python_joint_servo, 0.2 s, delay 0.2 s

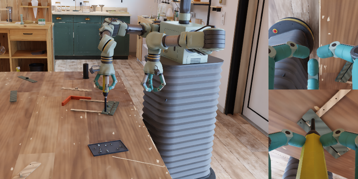R joints 98 -2 -107 73 -105 90 -29, 522 76 129, 3 1 -100, -26 -96 -2, 25, tips 0 -21 131, 18 9 131, -18 10 131. L joints 116 62 -116 130 -112 96 49, 366 291 177, 0 0 -100, 97 22 0, 14, tips 0 15 133, 13 -8 133, -13 -8 133. Torso joints 316. Base. Camera 1088 1594 644, -41 -86 -30, -91 42 4
right.servo_j([1.713, -0.026, -1.859, 1.278, -1.833, 1.564, -0.502])
right.gripper.move(0.025)
right.move_thumb(0.000, -0.021, 0.131)
right.move_index(0.018, 0.009, 0.131)
right.move_middle(-0.018, 0.010, 0.131)
left.servo_j([2.031, 1.078, -2.022, 2.273, -1.947, 1.683, 0.851])
left.gripper.move(0.014)
left.move_thumb(0.000, 0.015, 0.133)
left.move_index(0.013, -0.008, 0.133)
left.move_middle(-0.013, -0.008, 0.133)
torso.move(0.316)
base.move(0.000, 0.000, 0.000)

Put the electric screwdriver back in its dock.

right.servo_j([1.717, -0.026, -1.863, 1.286, -1.829, 1.571, -0.500])
right.gripper.move(0.010)
right.move_thumb(0.000, -0.010, 0.125)
right.move_index(0.002, 0.001, 0.121)
right.move_middle(-0.002, 0.001, 0.120)
left.servo_j([2.032, 1.080, -2.021, 2.275, -1.945, 1.684, 0.852])
